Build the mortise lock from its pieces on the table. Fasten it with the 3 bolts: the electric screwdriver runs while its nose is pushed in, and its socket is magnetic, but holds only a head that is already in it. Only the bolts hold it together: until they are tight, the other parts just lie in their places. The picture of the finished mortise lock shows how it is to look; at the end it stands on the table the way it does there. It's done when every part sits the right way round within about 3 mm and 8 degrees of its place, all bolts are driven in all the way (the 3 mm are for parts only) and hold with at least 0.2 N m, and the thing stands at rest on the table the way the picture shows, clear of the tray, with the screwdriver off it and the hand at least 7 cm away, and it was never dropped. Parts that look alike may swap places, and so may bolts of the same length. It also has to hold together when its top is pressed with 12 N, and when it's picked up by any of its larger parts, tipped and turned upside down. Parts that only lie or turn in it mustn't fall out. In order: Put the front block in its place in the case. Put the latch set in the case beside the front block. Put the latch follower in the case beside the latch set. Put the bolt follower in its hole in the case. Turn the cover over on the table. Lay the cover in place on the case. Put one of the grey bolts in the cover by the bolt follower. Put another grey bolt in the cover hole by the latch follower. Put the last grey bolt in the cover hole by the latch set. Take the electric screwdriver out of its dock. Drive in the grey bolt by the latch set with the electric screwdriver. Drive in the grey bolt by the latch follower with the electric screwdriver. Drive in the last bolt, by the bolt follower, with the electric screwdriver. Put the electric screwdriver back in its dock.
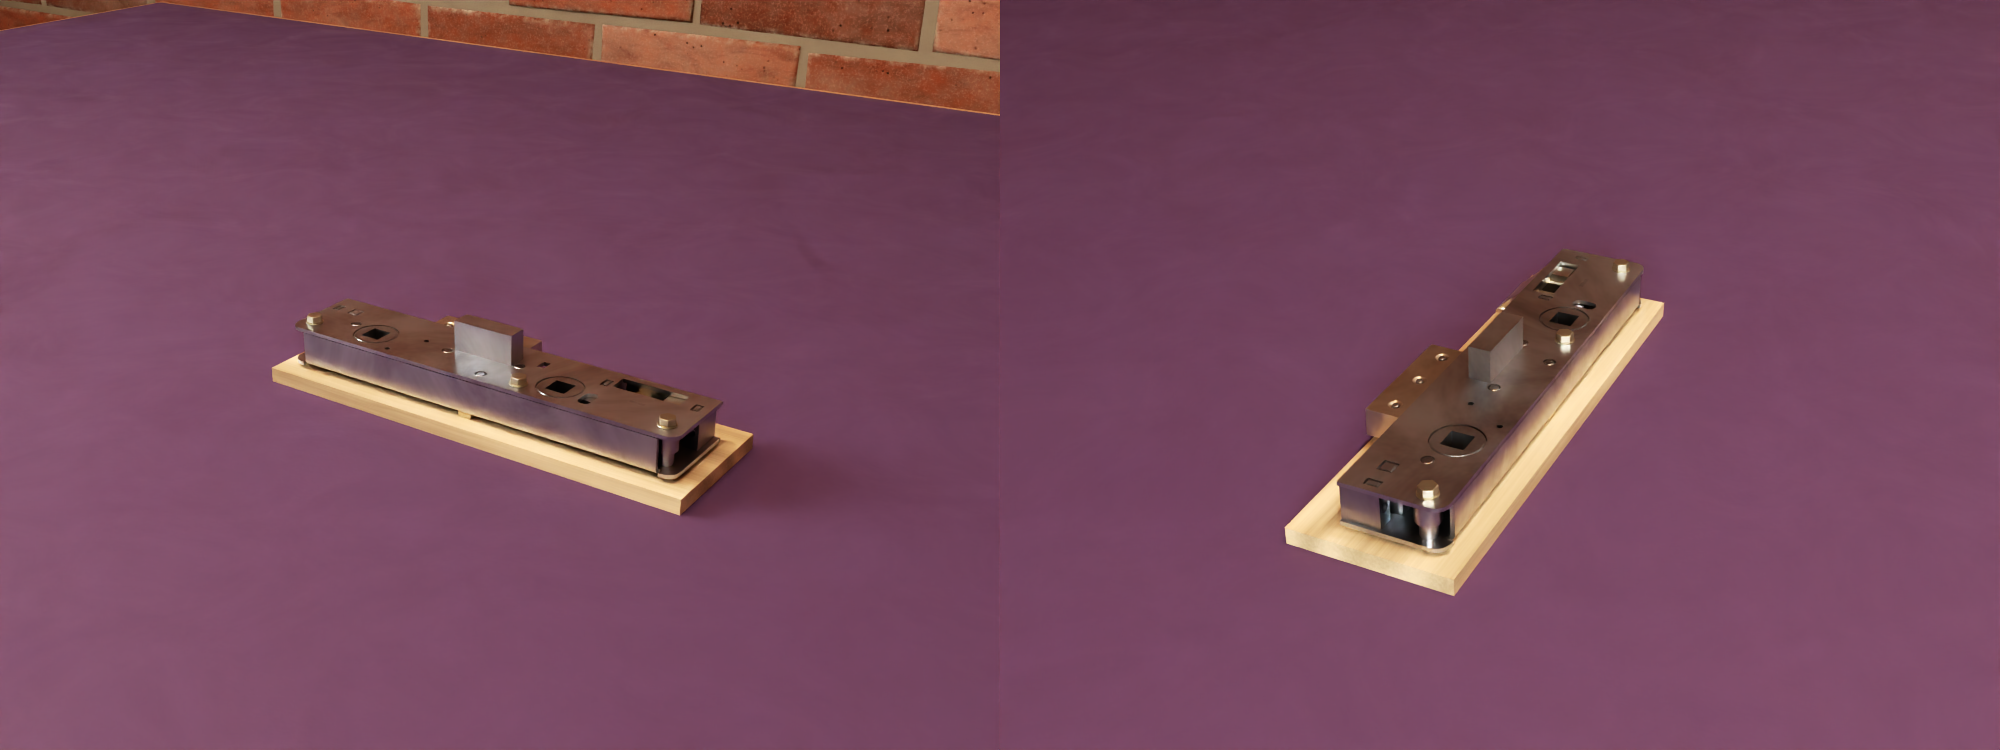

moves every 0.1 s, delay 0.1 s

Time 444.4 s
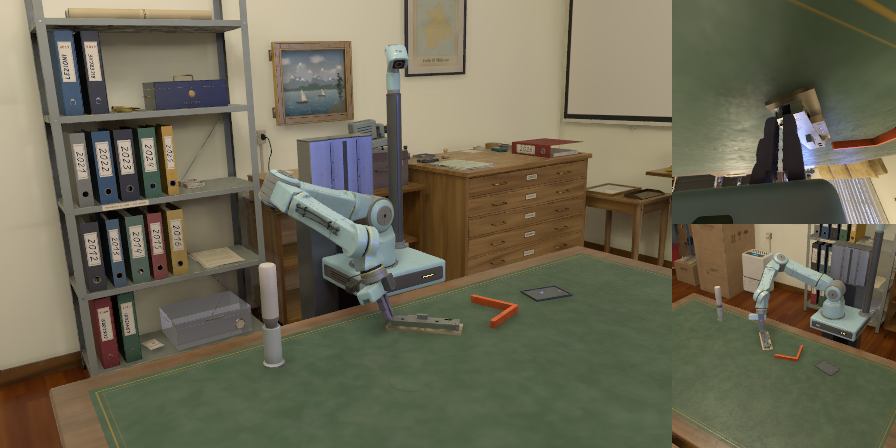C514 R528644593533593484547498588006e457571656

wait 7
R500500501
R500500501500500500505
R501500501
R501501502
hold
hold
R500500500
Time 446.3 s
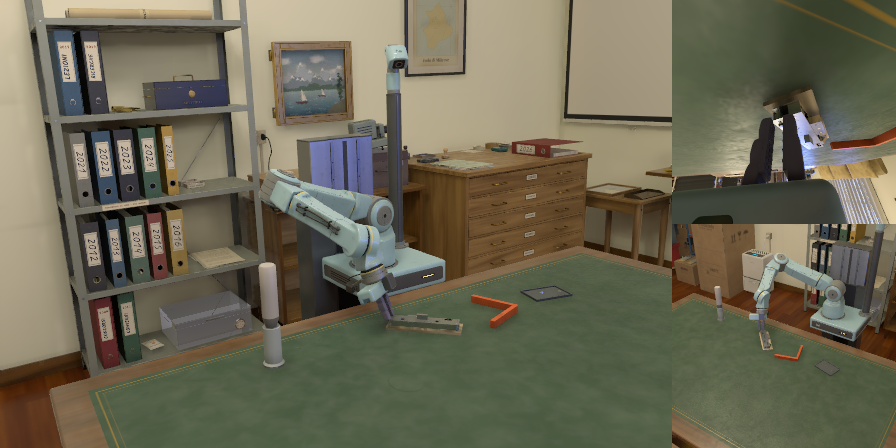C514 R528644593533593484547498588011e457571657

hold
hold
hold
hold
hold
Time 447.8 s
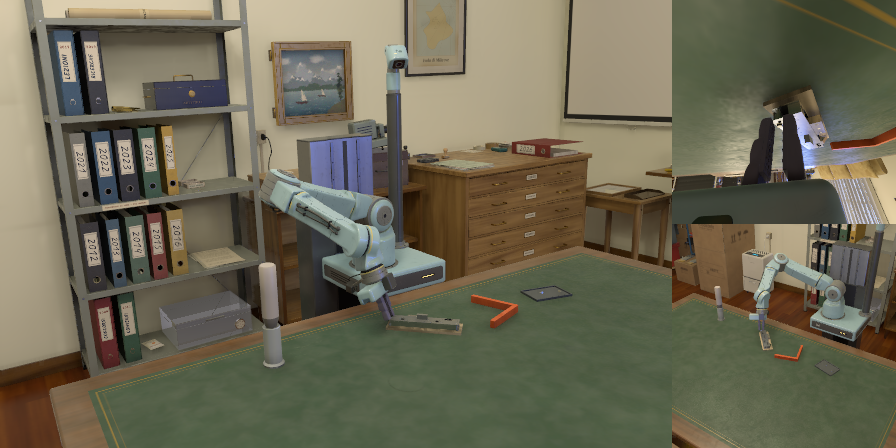C514 R528644593533593484547498588011e457571657

hold
hold
hold
hold
hold
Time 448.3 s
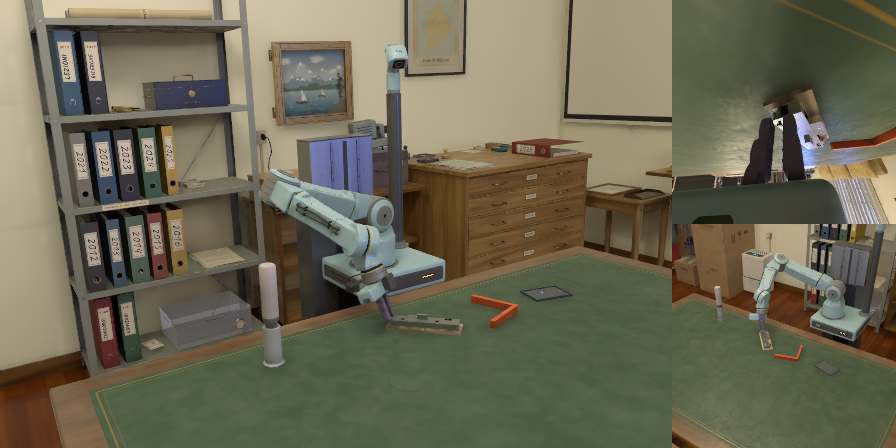C514 R528644593533593484547498588011e457571657

hold
hold
hold
hold
hold
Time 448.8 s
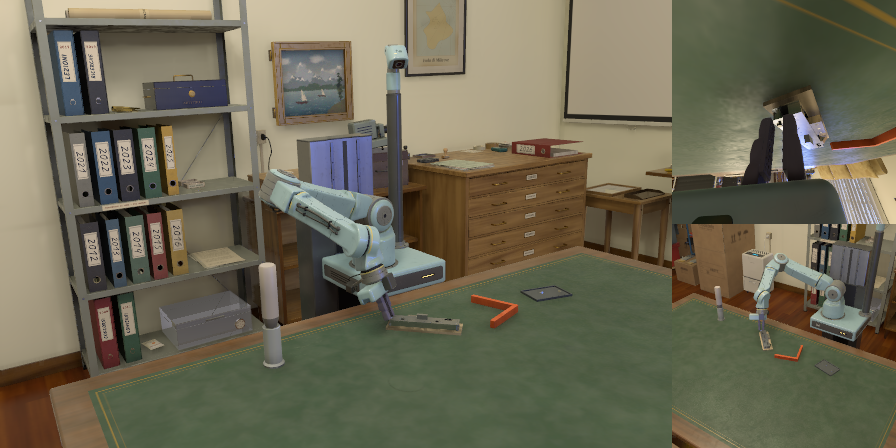C514 R528644593533593484547498588011e457571657

hold
hold
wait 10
R500499500
R500498500
R500494500
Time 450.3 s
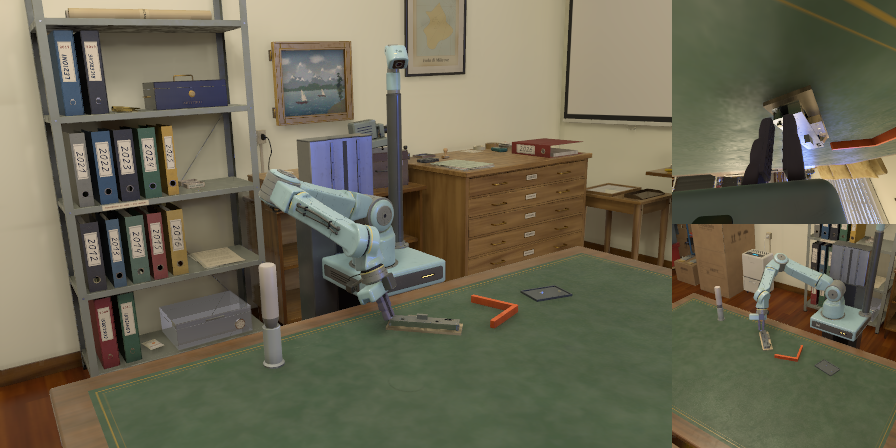C514 R528643593533593484547498588011e457571657

R500491500
R502489501500501501500
R506488502501501502500
R515489506503502504500
R525492509504505506500
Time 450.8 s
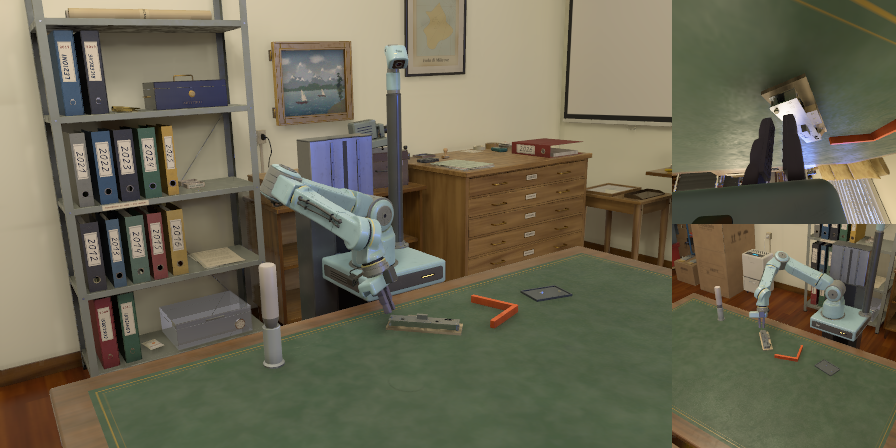C514 R530638594531594485548499588011e461565656

R534496513506507509500e535480483
R541498515508508511500
R545499516508508511500
R545498517508508512500e553486479
R544498517509509512500
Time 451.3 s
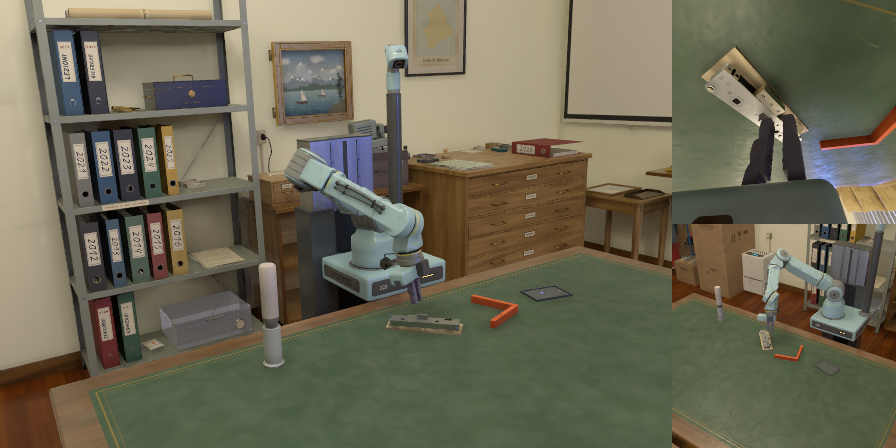C514 R554636603509600496562498579011e486554646

R545499517509509511500
R546498518509508511500e555498484
R545498518510508511500
R545499518510509510500
R545500518510509509500e552511489
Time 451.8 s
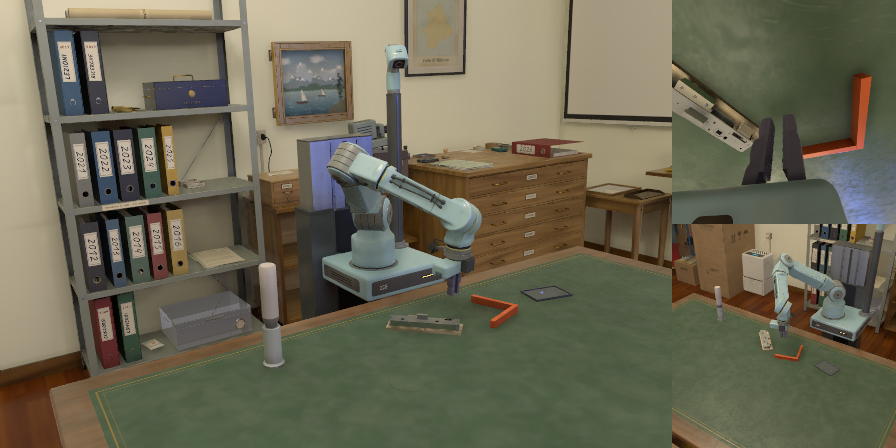C514 R576635611490599512573499568011e516554637

R545501518511508509500
R546502518511508509500
R547503518511508508500e552521494
R547503518512509507500
R547504518513509507500
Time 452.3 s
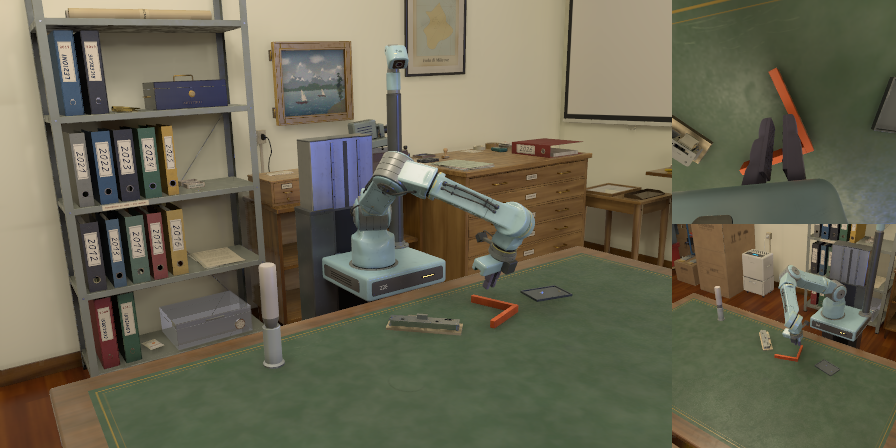C514 R602636621479591535584499555011e545564634

R547503519513508507500e550528503
R547503519513508507500
R547503519513509506500
R545505518512508505500
R539507516510507505500
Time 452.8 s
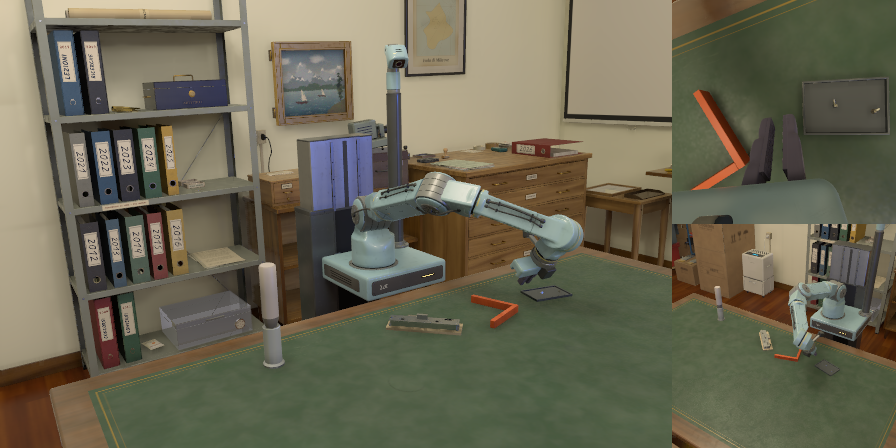C514 R628637632476576560592498540011e573580639

R529509512508506504500
R519512508506504503500
R509512504
R503509501
R500504499
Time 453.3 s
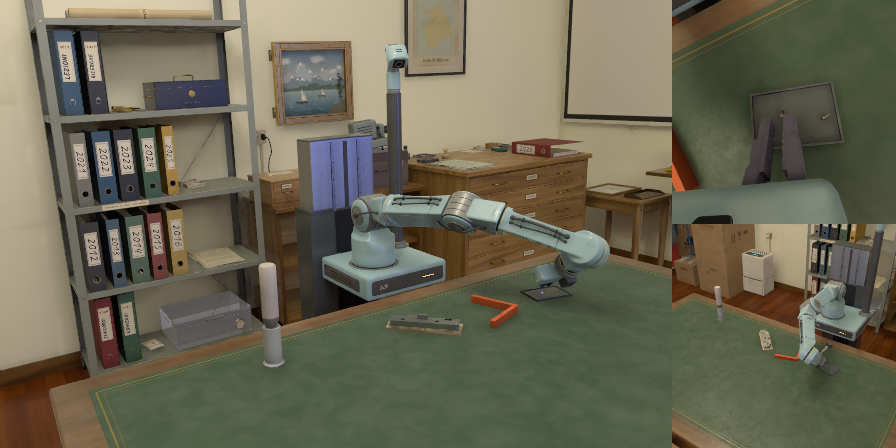C514 R640642637476568569594500533011e584591643

R500502500
hold
hold
hold
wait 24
R499502501e496503497
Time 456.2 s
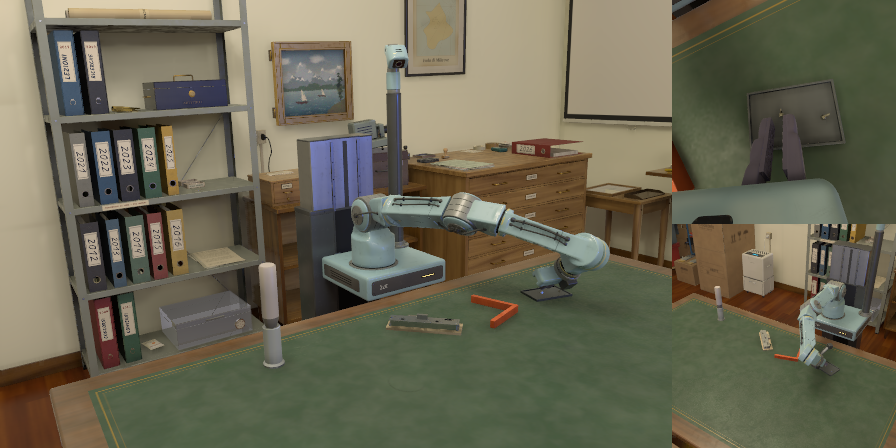C514 R640643636476568569594499533011e584591643

R499503503
R499504503
R499503504
R498503503
R498503503
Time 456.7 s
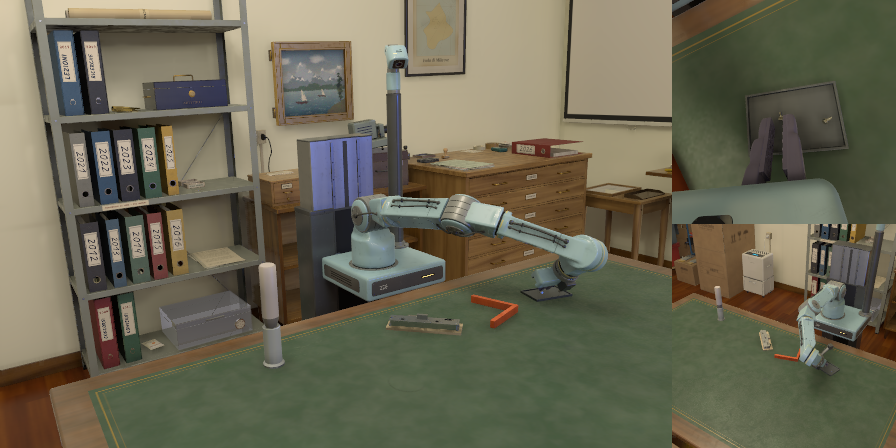C514 R639645638476568569594500533011e582591641

R499504503
R499504503
R499504502
R499504501
R500504500
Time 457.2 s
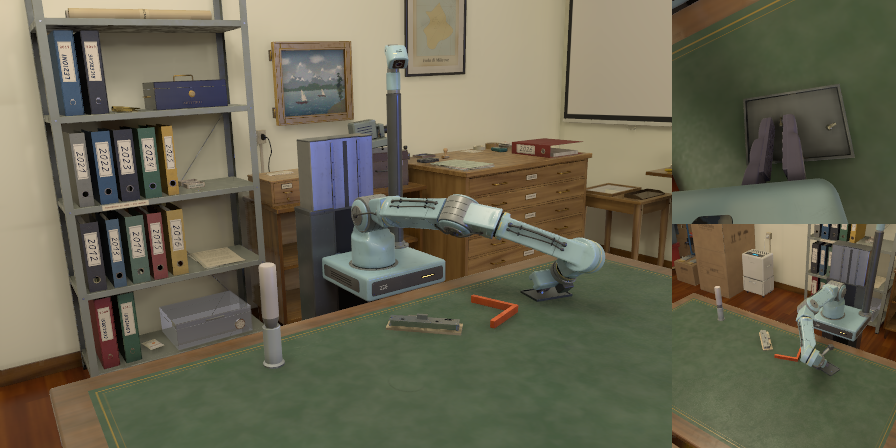C514 R638647639476568569594499533011e581592641

R500503500
R500502500
R500502500
R500502500500501500496
R500500500500500500500
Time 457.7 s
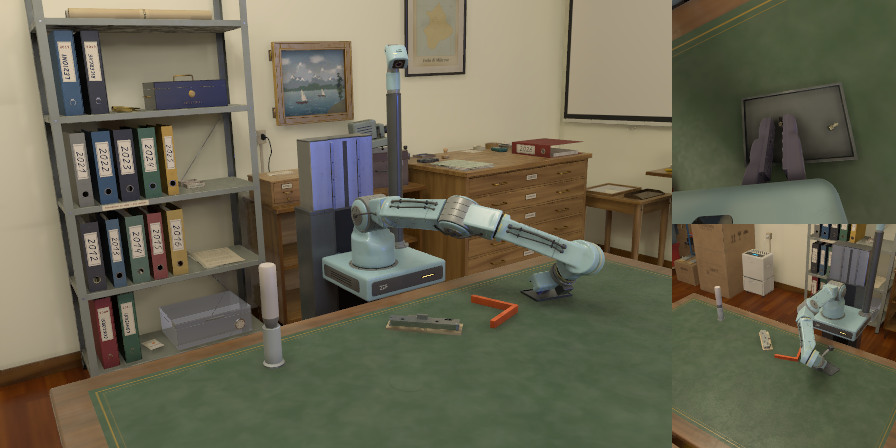C514 R638648639476568570595500532010e581592640

hold
hold
hold
hold
hold
R500500500500500500497
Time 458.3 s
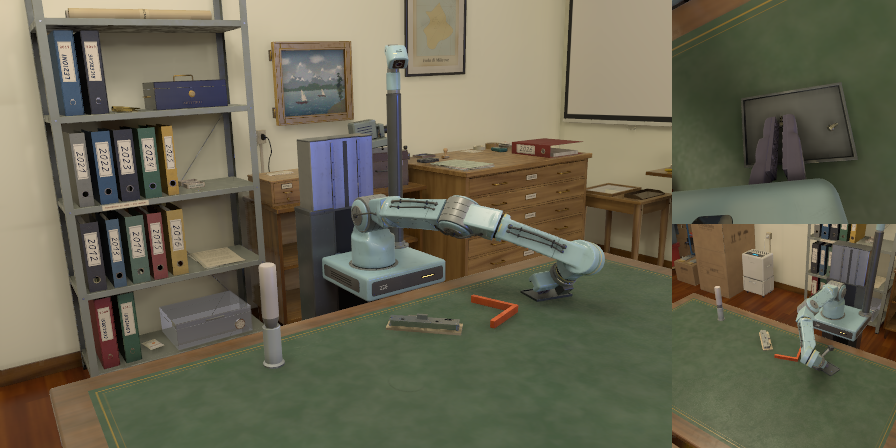C514 R638648639476568569594499533006e581592641

hold
hold
hold
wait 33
R500499500
R500497500
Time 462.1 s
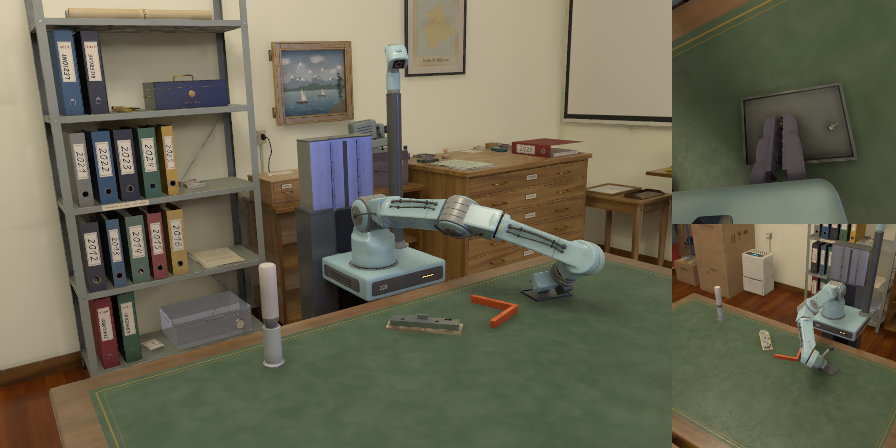C514 R638648639476568569594499533006e581592641

R500492500
R500487500
R498482497499502500500
R495479493497506500500
R490482485494512499500
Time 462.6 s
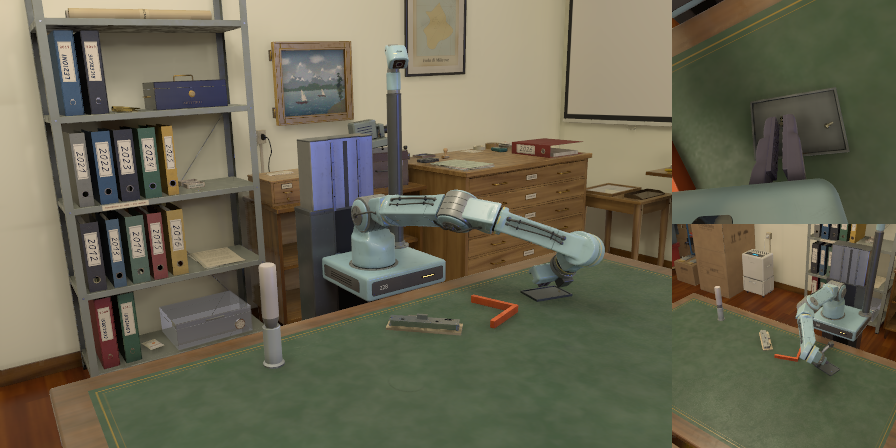C514 R637640638479569569596500529006e578586640

R484487476490519499500
R479492468487524500500e451478482
R476495463485528500500
R474497460485530501500
R472497459484531503500
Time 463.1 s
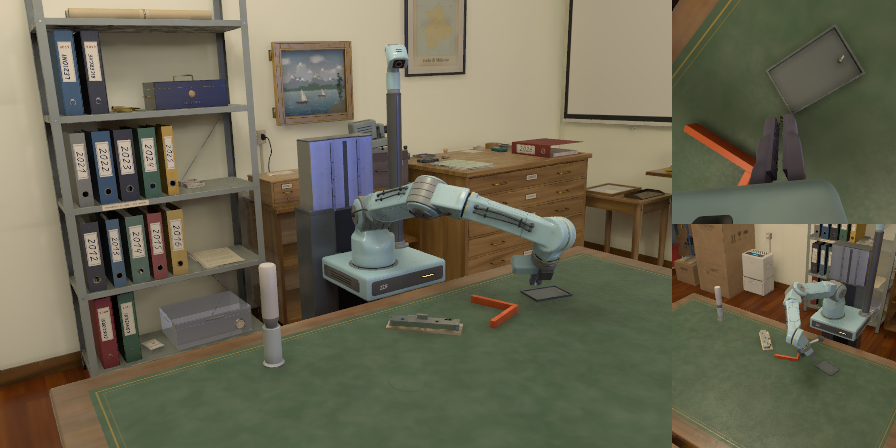C514 R626636621507585553599502483006e553573632

R472497459485531505500
R472497460486530507500e472479503
R469497460486531509500
R467498464487531510500
R463499470489530511500
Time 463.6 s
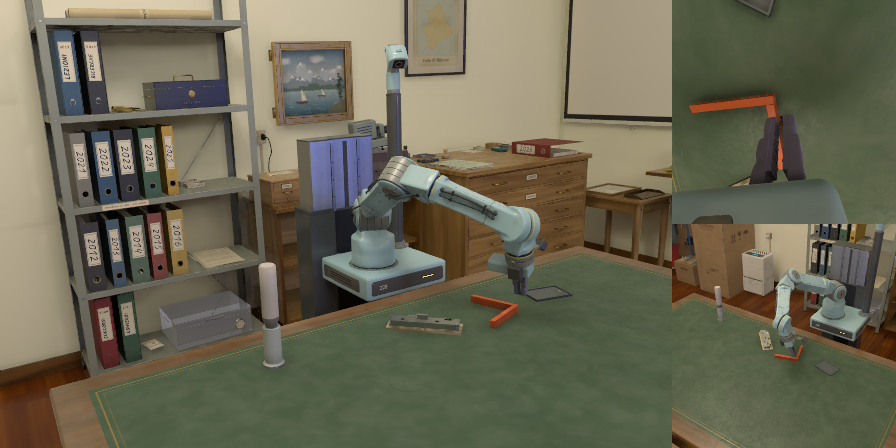C514 R607635598514598517568503426006e539560634

R459500476491530513500e489480510
R455501481492531515500
R453503485494530515500
R452502488496530515500
R452502490497530516500e499492505
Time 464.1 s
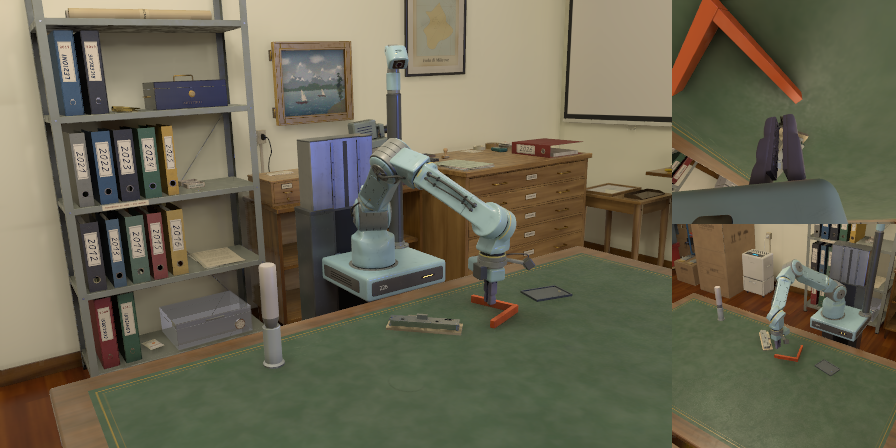C514 R584635589494600504521505402006e535550640

R452501491499530517500
R451501491501530516500
R454502492503529515500
R459505493503526514500
R469508495503520511500
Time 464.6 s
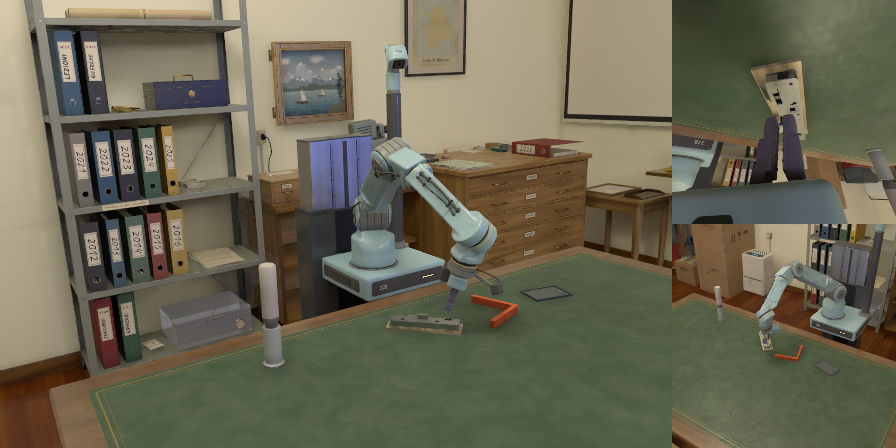C514 R559637584470594516465505407006e536552639

R479510496502514507500e498514491
R488509498501507504500
R495508500
R500505500
R500502500500500500500
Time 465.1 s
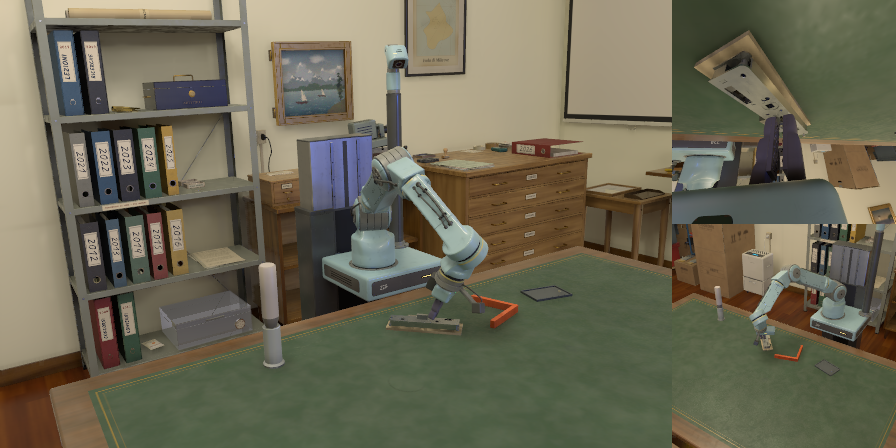C514 R553641584466591522452504412006e536557636

R500500500
hold
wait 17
R499502500
R499503500
R500503500
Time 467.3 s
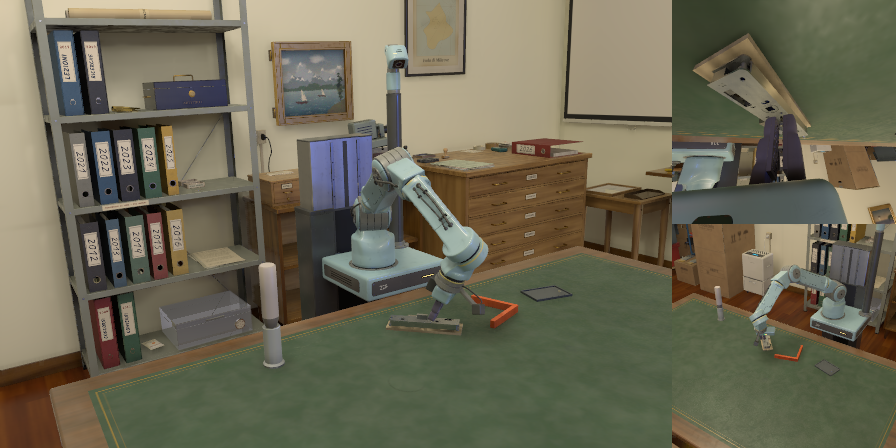C514 R553642583466591522452504412006e536557636

R500502500
R500503500
R500503500
R500503500
R500503500
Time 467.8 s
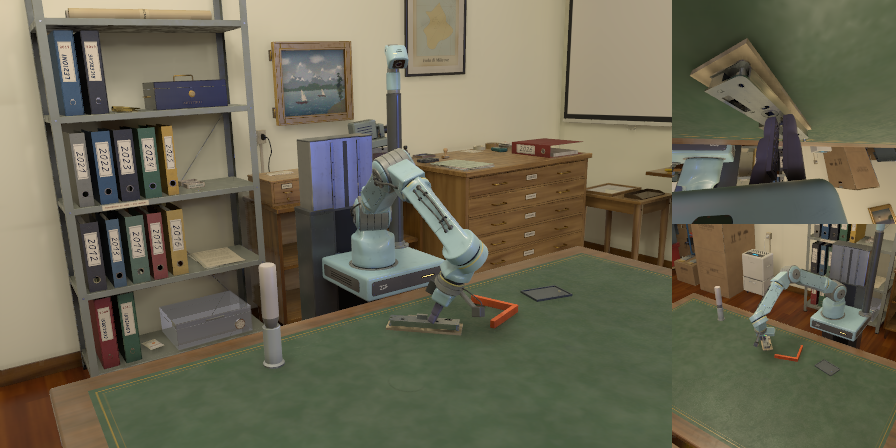C514 R553643584466591523452504412006e536558635

R500503500
R500500500
hold
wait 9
R500500499
R499500499500500500505
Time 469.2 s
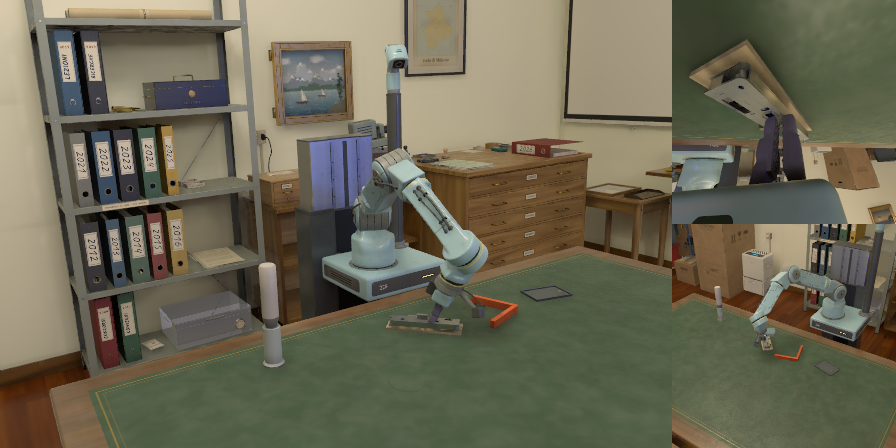C514 R553643583466591523452504412006e536558635

hold
R499500498
hold
hold
hold
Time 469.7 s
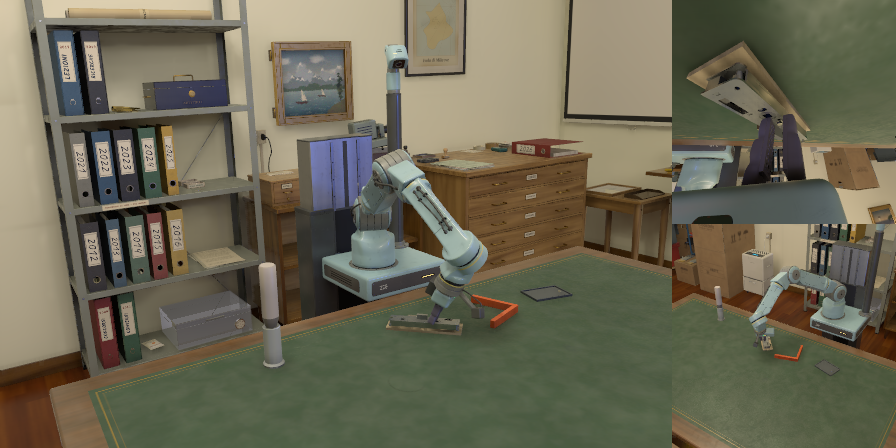C514 R552643583466591523452504412011e536558635

hold
hold
hold
hold
hold
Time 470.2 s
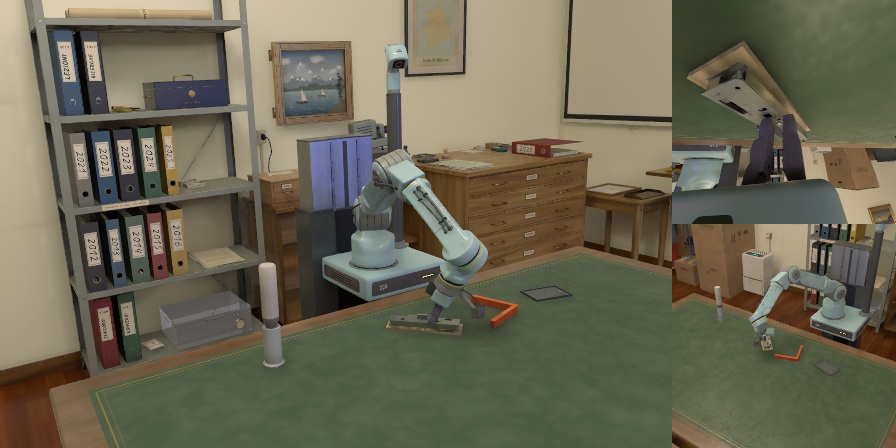C514 R552643583466591522452504412011e536558635

hold
hold
hold
hold
hold
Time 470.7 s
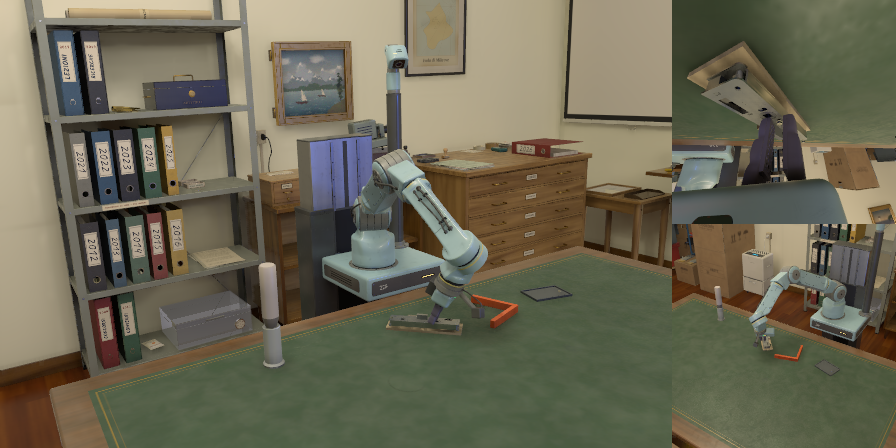C514 R552643583466591522452504412011e536558635

hold
hold
hold
hold
hold
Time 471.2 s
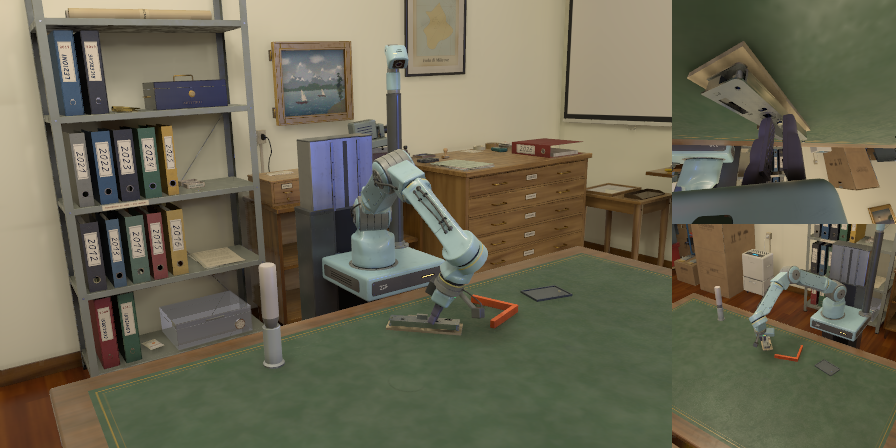C514 R552643583466591522452504412011e536558635

hold
hold
hold
hold
hold
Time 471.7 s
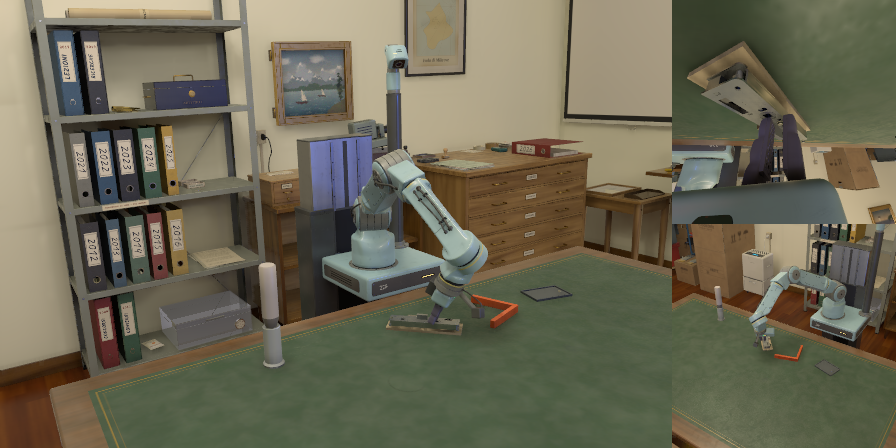C514 R552643583466591522452504412011e536558635

hold
hold
hold
hold
hold
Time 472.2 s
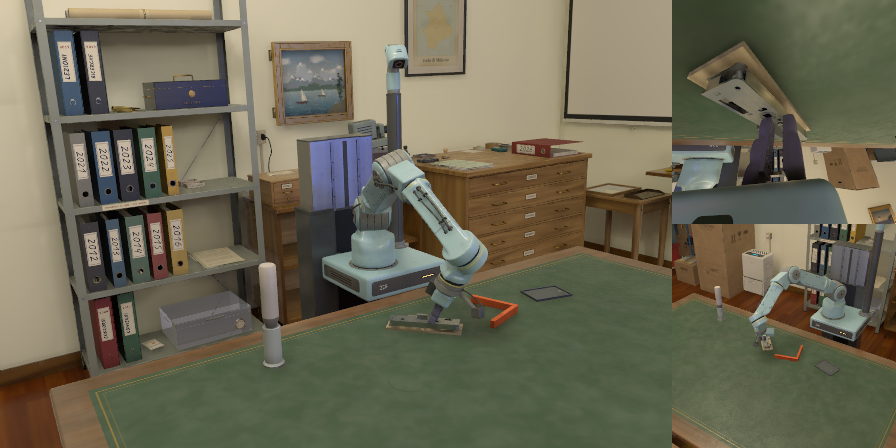C514 R552643583466591522452504412011e536558635

hold
hold
hold
hold
hold
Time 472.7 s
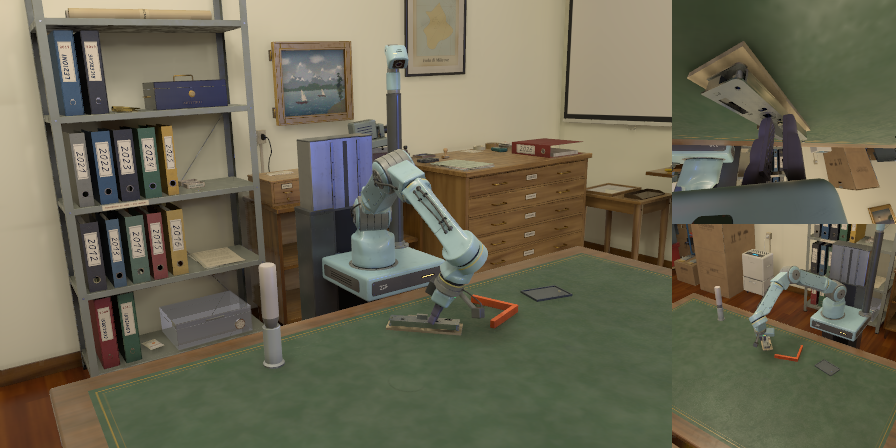C514 R552643583466591522452504412011e536558635

hold
hold
hold
hold
hold
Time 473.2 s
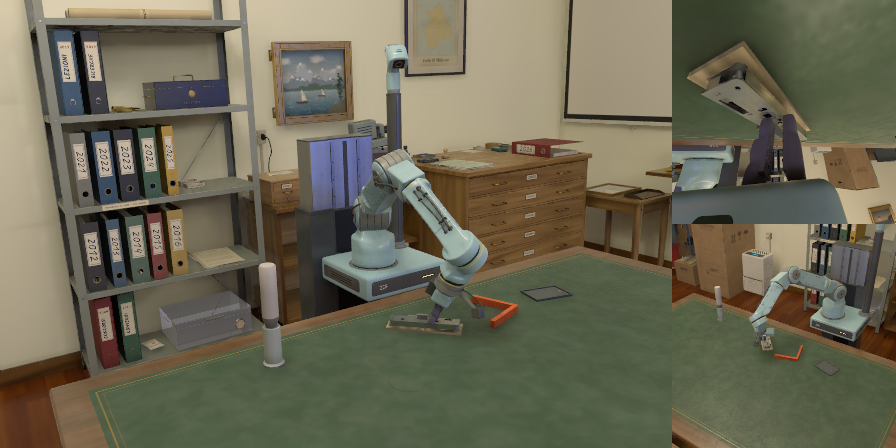C514 R552643583466591522452504412011e536558635

hold
hold
hold
hold
hold
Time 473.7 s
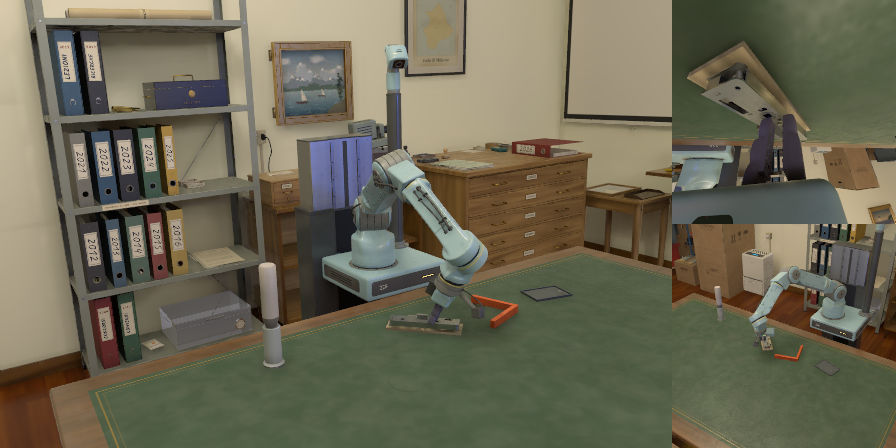C514 R552643583466591522452504412011e536558635

hold
hold
R500498500
R500495500
R500491500
R501488501
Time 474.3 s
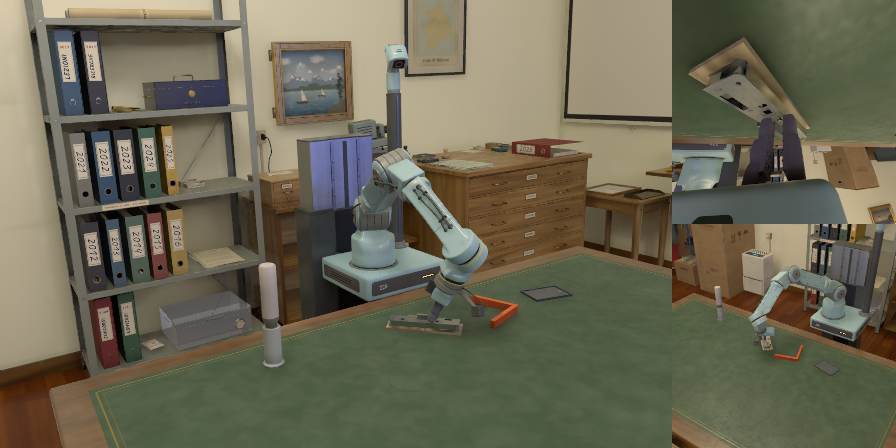C514 R552640583466591523452504412011e536557636

R502487501500499499500
R508488504499497497500
R517490509498494493500
R527493514497490489500
R537496518496487486500e491482511
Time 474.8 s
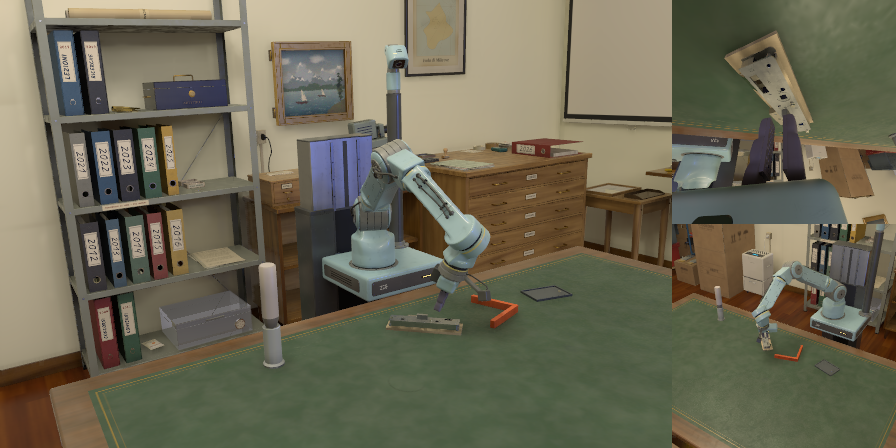C514 R560635587473595517461506408011e535550640

R545498522495485483500
R546499523495484482500
R547499524495483482500e490490507
R547499524496484482500
R546498524498484481500
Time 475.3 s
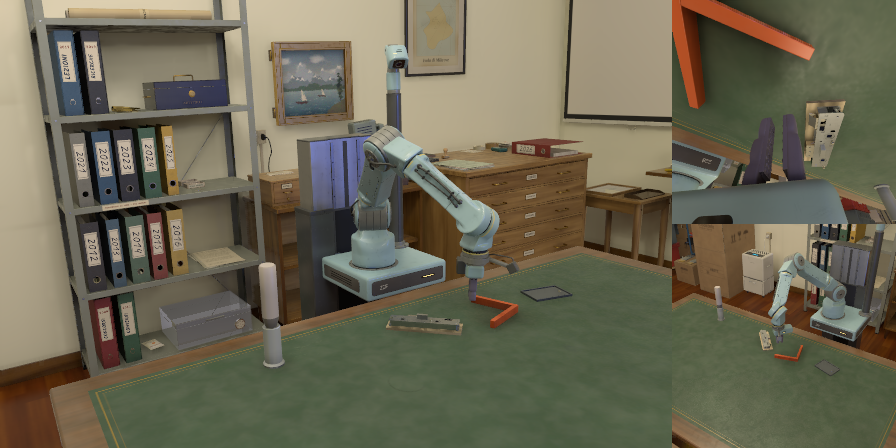C514 R587635601506600504495504400011e530543644

R547498525499483481500
R546500525501484481500e491512491
R547501525502484481500
R545502525503484482500e494525482
R545503526505483482500
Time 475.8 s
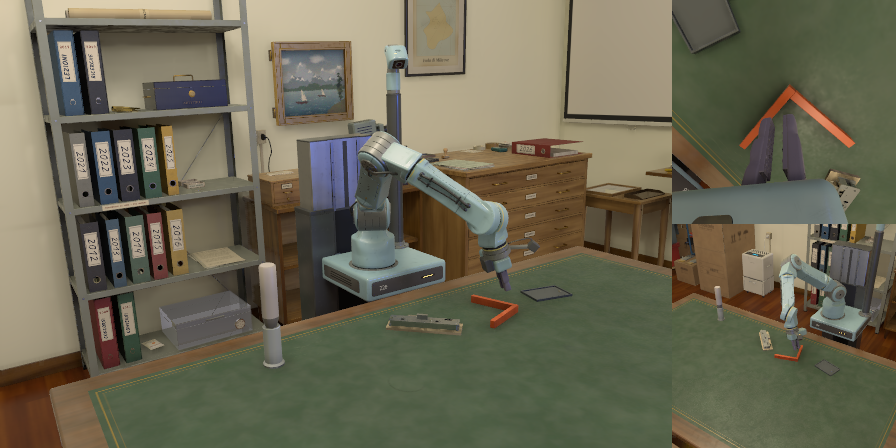C514 R613634615537592513527503404011e527550639

R544505526507483482500
R545505527508484483500
R546504528508484483500e511547479
R546504528509484483500
R542505526509485484500
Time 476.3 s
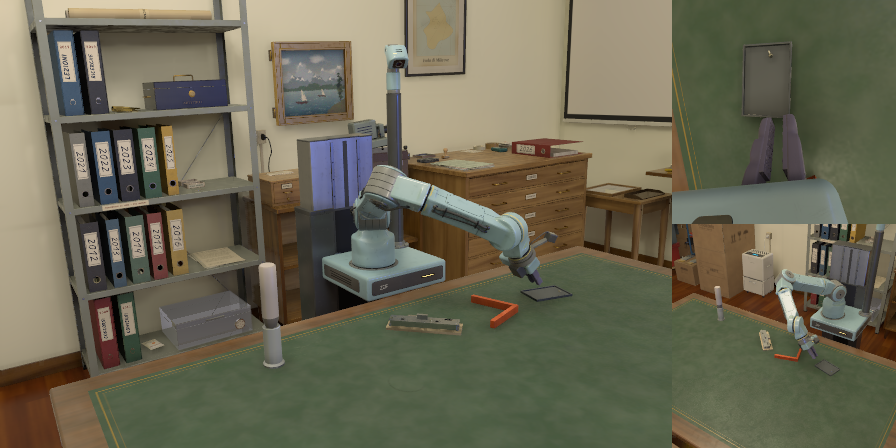C514 R638637630556572541556503417011e532573628

R537507524508486486500
R527510518507489489500
R518513511504493493500e513533496
R509512505502497496500
R503510502
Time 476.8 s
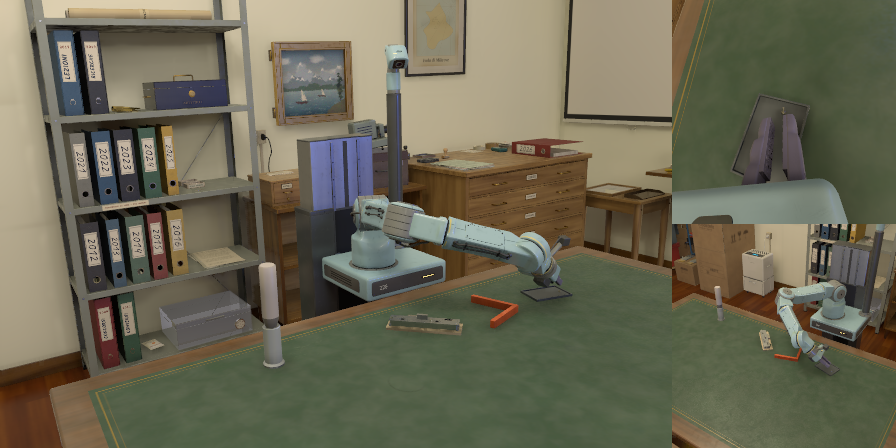C514 R648642637558560555568501427011e541592625

R501506500
R500503500
hold
hold
hold
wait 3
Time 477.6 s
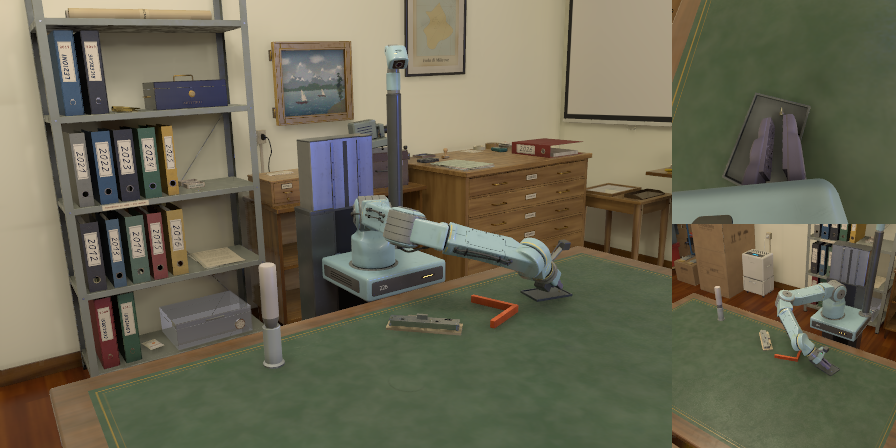C514 R649644637559560555568501427011e541594625

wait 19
R501501501
R503502502500501500500
R504503503
R503503503500501500500
R503503503500501500500
R503503503500501500500
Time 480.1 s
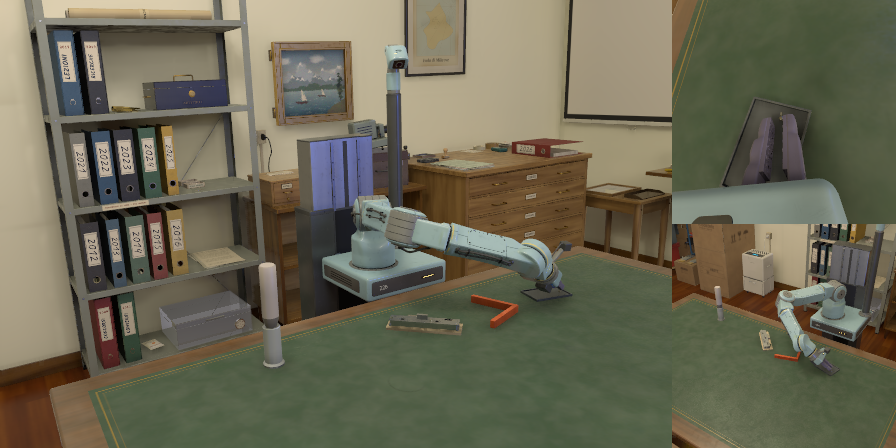C514 R650645638559560554567501426011e542594625

R503503503500501500500
R502503502
R502504502
R502504502
R501503501
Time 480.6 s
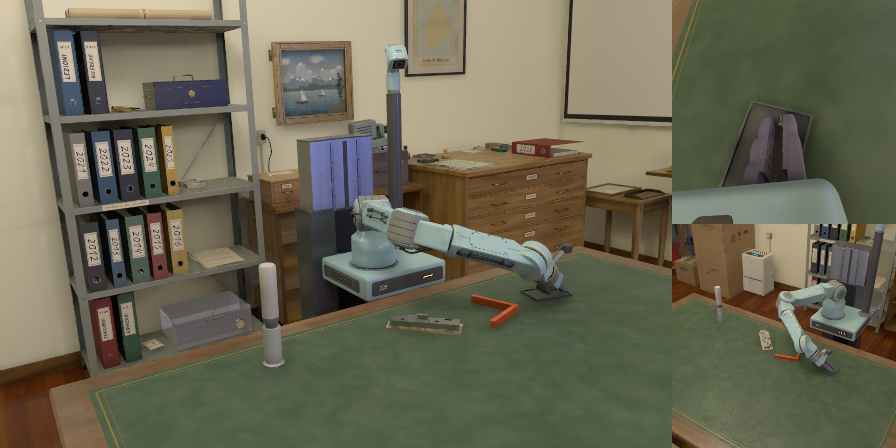C514 R652647639560560553566501425011e543595625

R500502500
R500502500
R501502500500500500495
hold
R500500500
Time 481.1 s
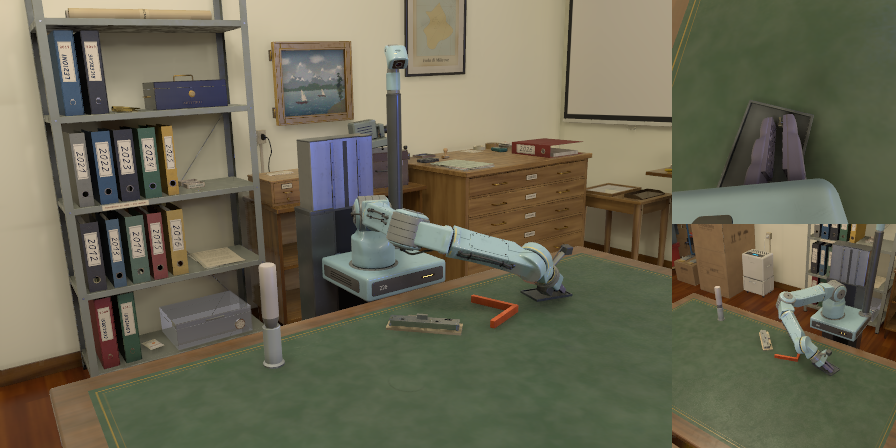C514 R652648639560560553566501425006e544596625

R500500500500500500497
hold
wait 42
R500499500
R500496500
R500490500
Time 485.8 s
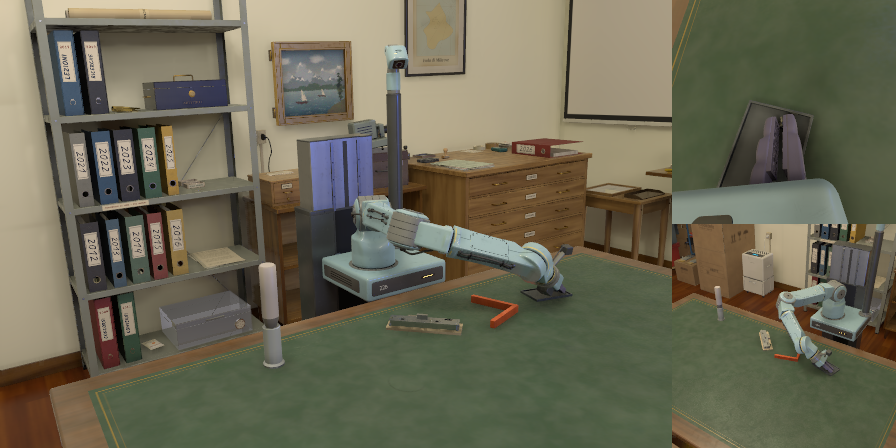C514 R652647639560560553566501425006e544595625

R499486500
R495482498499501502500
R490480493498503504500
R482484486495506507500
R474489479493509510500e482462506
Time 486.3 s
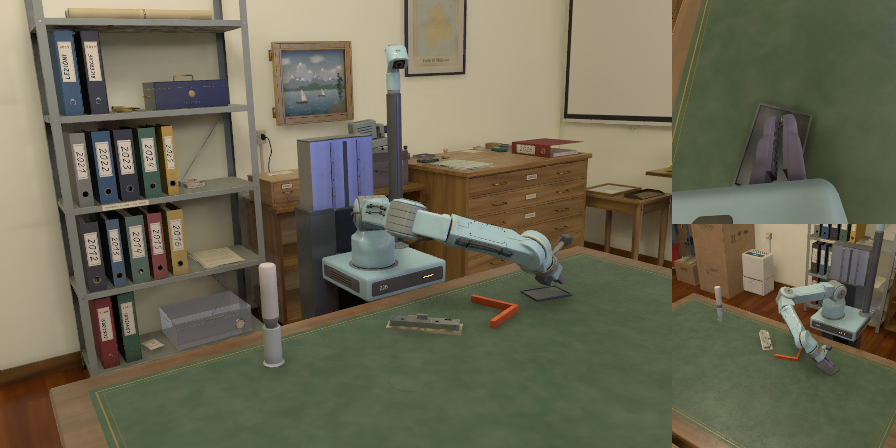C514 R649639637559563550564502423006e540583626

R466493474491512513500
R461496469490514515500
R459497468490514516500e488456518
R459496468491514517500
R459496469492513517500
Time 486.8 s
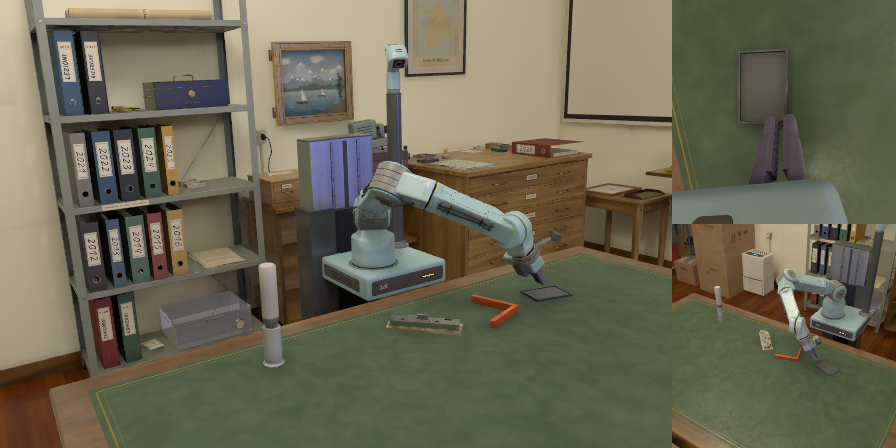C514 R629636622548584524543501410006e532559634

R459496469492513517500e500470517
R459499469494513518500
R458500470495514518500
R458501471496514518500
R458502471497513519500e510492506
